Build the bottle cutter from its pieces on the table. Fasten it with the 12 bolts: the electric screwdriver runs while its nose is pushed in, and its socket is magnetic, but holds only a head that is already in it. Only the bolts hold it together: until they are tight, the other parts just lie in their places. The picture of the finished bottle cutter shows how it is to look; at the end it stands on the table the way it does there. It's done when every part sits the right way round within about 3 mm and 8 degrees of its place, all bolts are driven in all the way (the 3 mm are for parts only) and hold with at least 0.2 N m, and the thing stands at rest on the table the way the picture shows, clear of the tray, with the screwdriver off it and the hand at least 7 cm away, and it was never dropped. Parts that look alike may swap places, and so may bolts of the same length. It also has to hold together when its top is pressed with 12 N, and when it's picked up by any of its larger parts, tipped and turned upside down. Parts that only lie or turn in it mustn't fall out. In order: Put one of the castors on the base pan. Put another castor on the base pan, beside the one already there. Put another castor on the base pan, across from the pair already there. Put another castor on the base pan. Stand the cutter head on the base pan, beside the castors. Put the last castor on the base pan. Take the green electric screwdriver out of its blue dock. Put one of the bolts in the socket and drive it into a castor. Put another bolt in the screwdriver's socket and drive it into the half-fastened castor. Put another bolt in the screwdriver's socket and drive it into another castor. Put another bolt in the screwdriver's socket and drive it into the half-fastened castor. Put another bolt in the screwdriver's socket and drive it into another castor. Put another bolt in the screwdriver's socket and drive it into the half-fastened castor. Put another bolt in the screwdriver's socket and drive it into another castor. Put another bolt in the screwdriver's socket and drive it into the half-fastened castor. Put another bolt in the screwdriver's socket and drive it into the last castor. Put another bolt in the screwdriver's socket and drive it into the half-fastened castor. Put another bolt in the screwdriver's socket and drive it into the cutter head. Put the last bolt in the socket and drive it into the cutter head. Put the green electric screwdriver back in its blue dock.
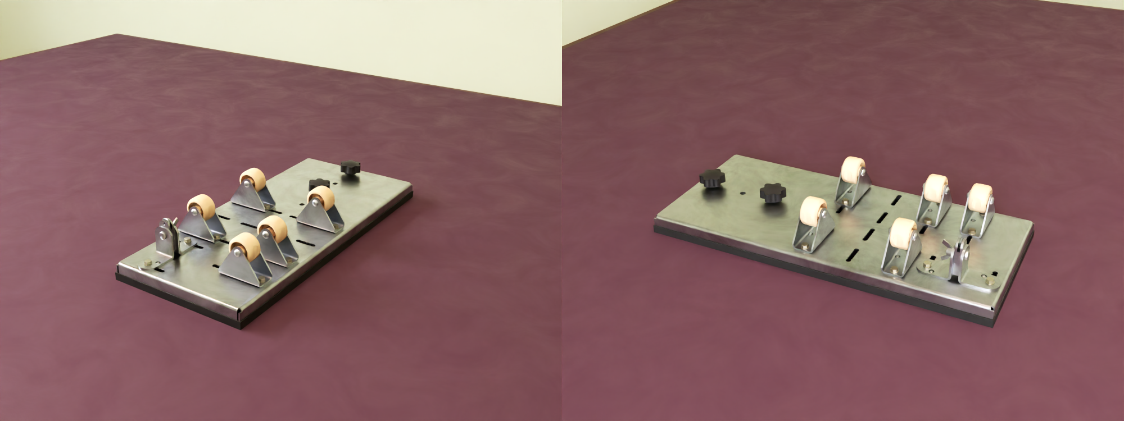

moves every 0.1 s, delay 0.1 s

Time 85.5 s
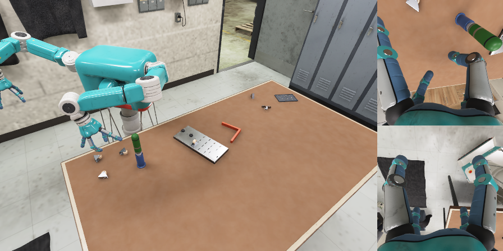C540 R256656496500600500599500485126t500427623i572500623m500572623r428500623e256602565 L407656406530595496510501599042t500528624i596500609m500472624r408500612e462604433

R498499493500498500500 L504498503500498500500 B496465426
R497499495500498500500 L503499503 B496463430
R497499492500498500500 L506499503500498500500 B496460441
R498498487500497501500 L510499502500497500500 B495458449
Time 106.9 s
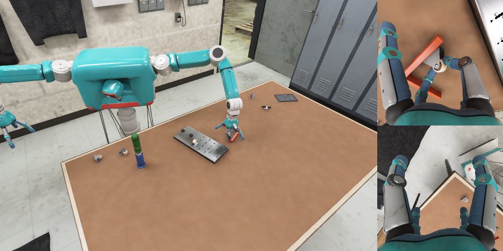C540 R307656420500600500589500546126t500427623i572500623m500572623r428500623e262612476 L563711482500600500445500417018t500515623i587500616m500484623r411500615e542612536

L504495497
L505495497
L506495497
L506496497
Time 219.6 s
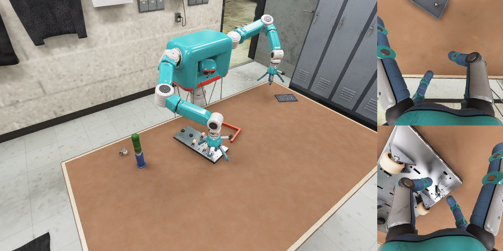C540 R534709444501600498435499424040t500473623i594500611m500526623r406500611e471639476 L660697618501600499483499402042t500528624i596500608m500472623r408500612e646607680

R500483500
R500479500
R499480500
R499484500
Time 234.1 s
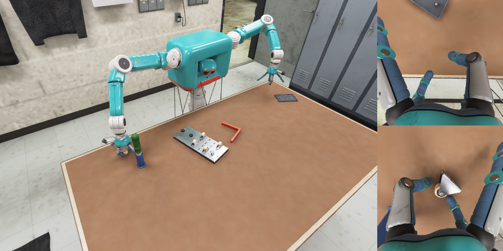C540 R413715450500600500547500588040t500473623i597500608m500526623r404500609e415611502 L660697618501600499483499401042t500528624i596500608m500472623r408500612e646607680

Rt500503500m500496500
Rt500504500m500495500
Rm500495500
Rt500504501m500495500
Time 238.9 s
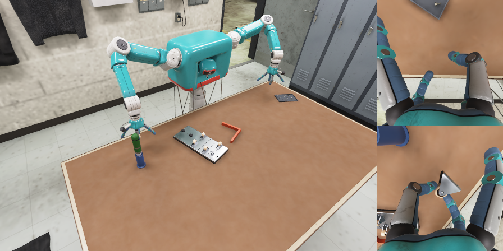C540 R435695463499600500480500598018t500484624i586500616m500515624r413500616e413594513 L660697618501600499483499401042t500528624i596500608m500472623r408500612e646607680

R547498519501475500500
R548499517500475500500
R549498513500476499500
R549498511501476499500
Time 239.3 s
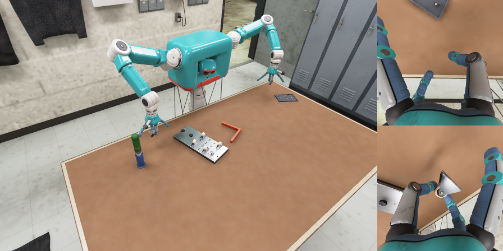C540 R456695471499600500446500584018t500484624i586500616m500515624r413500616e413597511 L660697618501600499483499401042t500528624i596500608m500472623r408500612e646607680

R549498509501475500500
R551499508500475500500
R551499507500476499500
R551498507500475499500
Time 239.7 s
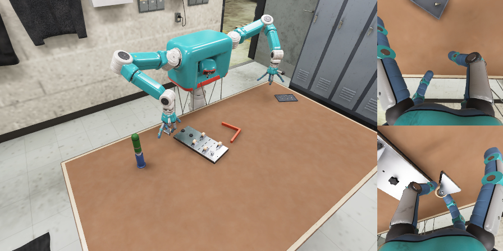C540 R477695475499600500419499558018t500484624i586500616m500515624r413500616e417606501 L660697618501600499483499401042t500528624i596500608m500472623r408500612e646607680

R551498508500475500500
R551498508500476500500e533527472
R550499507500476500500 Le500500500
R550499506500476500500
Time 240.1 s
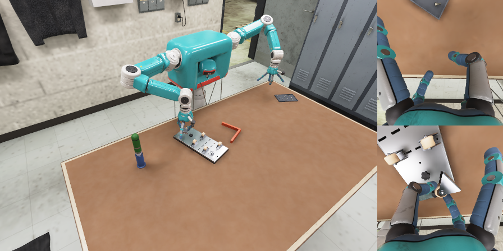C540 R500695478500600500403500525018t500484624i586500616m500515624r413500616e429619488 L660697618501600499483499401042t500528624i596500608m500472623r408500612e646607680

R551498506499475499500
R551499508500475499500
R551497507500476500500
R551498507500475500500
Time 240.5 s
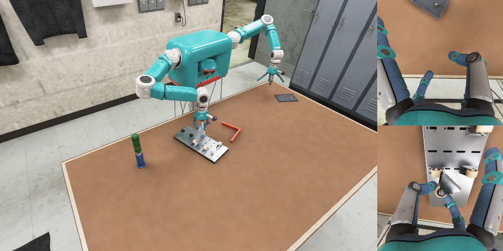C540 R522695481500600500401500487018t500484624i586500616m500515624r413500616e448628479 L660697618501600499483499401042t500528624i596500608m500472623r408500612e646607680

R551498507499475499500m500493497
R550499506499476499500
R549500506500475500500
R548502506500475500500
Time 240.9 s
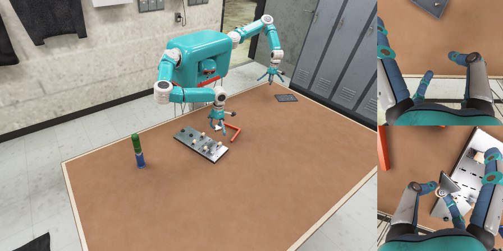C540 R544695483500600499412500452018t500484624i586500616m500515624r413500616e470634475 L660697618501600499483499401042t500528624i596500608m500472623r408500612e646607680

R537511506500476499500
R523523504500476499500
R511529502499480500500
R503528501499485500500
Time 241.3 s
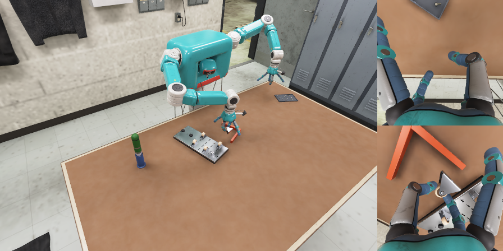C540 R558703485499600500435500424018t500484624i586500616m500515624r413500616e486638477 L660697618501600499483499401042t500528624i596500608m500472623r408500612e646607680

R500522501500490499500
R499513501
R499507501500499500500
R499503501
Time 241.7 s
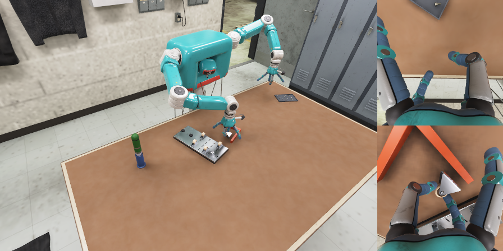C540 R558711485500600500445500417018t500484624i586500616m500515624r413500616e488643479 L660697618501600499483499401042t500528624i596500608m500472623r408500612e646607680

hold
hold
R500498500
hold
hold
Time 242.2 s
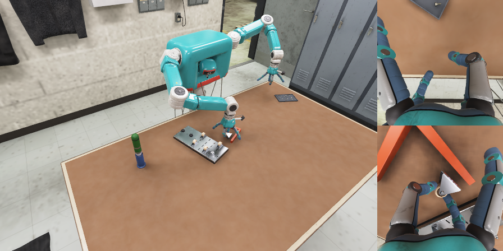C540 R558712485500600500445499417018t500484624i586500616m500515624r413500616e488644479 L660697618501600499483499401042t500528624i596500608m500472623r408500612e646607680

hold
hold
hold
hold
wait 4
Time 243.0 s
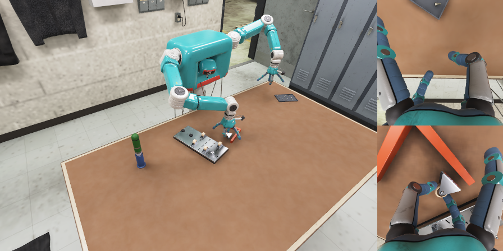C540 R559712485500600500445499417018t500484624i586500616m500515624r413500616e488644479 L660697618500600499483499401042t500528624i596500608m500472623r408500612e646607680

hold
R500499500
R504502498
R507505496
R506502496
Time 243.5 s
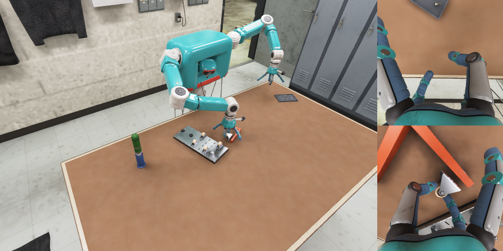C540 R560713484500600500445500417018t500484624i586500616m500515624r413500616e489644479 L660697618501600499483499401042t500528624i596500608m500472623r408500612e646607680

R504497497
R503493498
R502491499500500501500
R502490498501500502500
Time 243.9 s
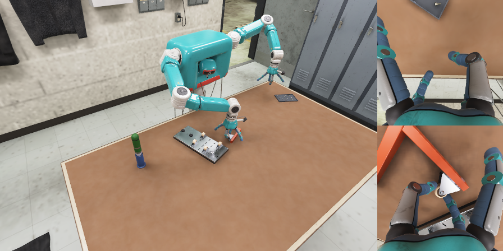C540 R561713483499600500445499417018t500484624i586500616m500515624r413500616e491644480 L660697618501600499483499401042t500528624i596500608m500472623r408500612e646607680

R503491498503500504500
R504492497504500506500
R505492497505500507500
R506493497506500508500
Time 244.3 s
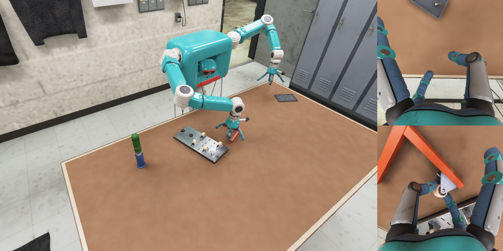C540 R563710482492600504445499417018t500484624i586500616m500515624r413500616e495643480 L660697618501600499483499401042t500528624i596500608m500472623r408500612e646607680

R506494496505500508500
R506495496504500507500
R506496496503500505500
R504496497502500503500
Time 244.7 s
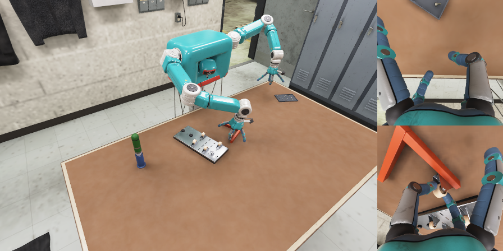C540 R565708480481597512445499417018t500484624i586500616m500515624r413500616e504642484 L660697618501600499483499401042t500528624i596500608m500472623r408500612e646607680

R502497499
R501496500
R499493501
R497487502500501500500
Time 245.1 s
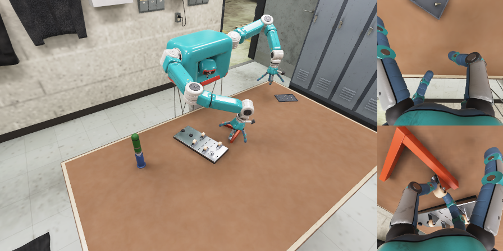C540 R566707480479597513445500417018t500484624i586500616m500515624r413500616e507642485 L660697618501600499483499401042t500528624i596500608m500472623r408500612e646607680

R494482502500502500500
R492477499500503500500
R486477494500503500500
R472488485500504500500
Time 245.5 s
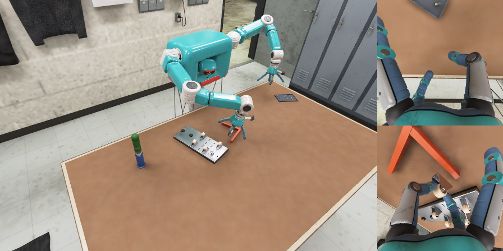C540 R564700479480597514442499419018t500484624i586500616m500515624r413500616e504638483 L660697618500600499483499401042t500528624i596500608m500472623r408500612e646607680

R460500479500505500500
R456504477500505500500
R459503478500504500500
R467503482500503501500
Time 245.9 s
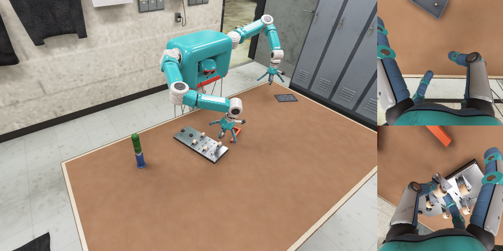C540 R547700471481597515437499423018t500484624i586500616m500515624r413500616e490637478 L660697618500600499483499401042t500528624i596500608m500472623r408500612e646607680

R476504487500502501500
R488506493
R496507498
R500505500
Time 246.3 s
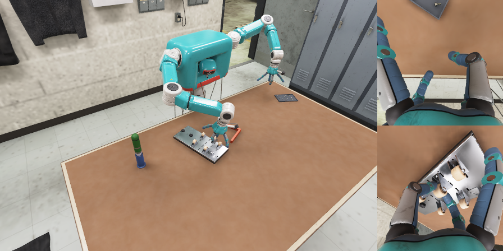C540 R539703466481597515435499424018t500484624i586500616m500515624r413500616e481637476 L660697618501600499483499401042t500528624i596500608m500472623r408500612e646607680

R500502501
hold
hold
hold
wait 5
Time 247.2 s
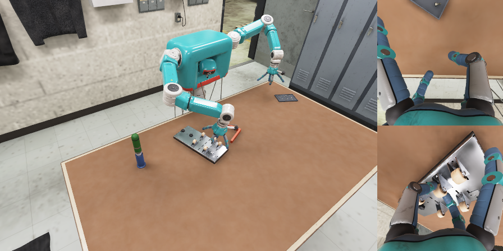C540 R539704466480597515435499424018t500484624i586500616m500515624r413500616e481638476 L660697618501600499483499401042t500528624i596500608m500472623r408500612e646607680

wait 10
R499500500500501500500
R499503500502502501500
R499504500
R499503500
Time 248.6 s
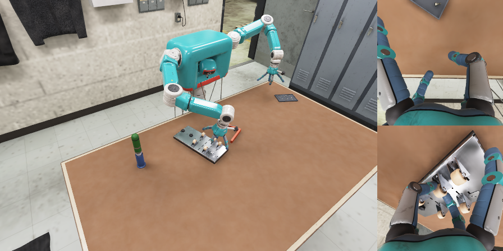C540 R539705466480596517434500425018t500484624i586500616m500515624r413500616e482639477 L660697618501600499483499401042t500528624i596500608m500472623r408500612e646607680

R499501500t500506497
R499501500
hold
R500500500
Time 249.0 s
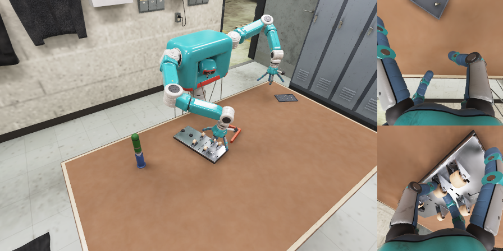C540 R539707465480596517433500425018t500485623i586500616m500516624r413500616e482639477 L660697618501600499483499401042t500528624i596500608m500472623r408500612e646607680

Rt500505498
hold
hold
hold
hold
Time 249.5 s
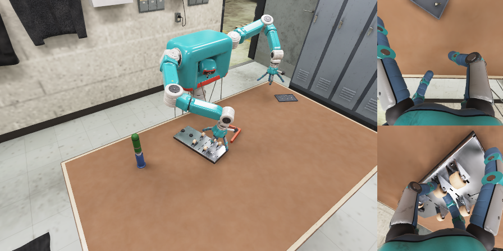C540 R539707465480596517434500425018t500484624i586500616m500516624r413500616e482640477 L660697618501600499483499401042t500528624i596500608m500472623r408500612e646607680

hold
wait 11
R499499501501500500500t500503499m500496499
Rt500501500m500499500
Rt500498500m500502500
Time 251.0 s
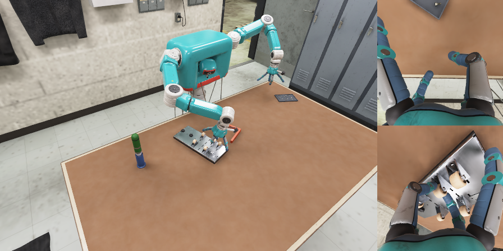C540 R539707466480596518433500425018t500484624i586500616m500516624r413500616e482640477 L660697618501600499483499401042t500528624i596500608m500472623r408500612e646607680

R500499500t500497500m500503500
Rt500496499m500504499
Rt500493499i503500498m500508499r497500498
Rt500491500i506500496m500510500r494500496
